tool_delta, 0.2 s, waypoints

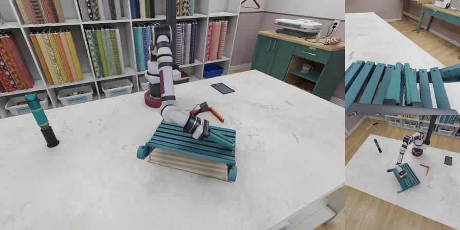R 206 452 484, 89 41 -21, -22 -2 -97, 6. Camera 564, 0 56 83, 100 0 0

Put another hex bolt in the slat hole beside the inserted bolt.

R498500501500500500494
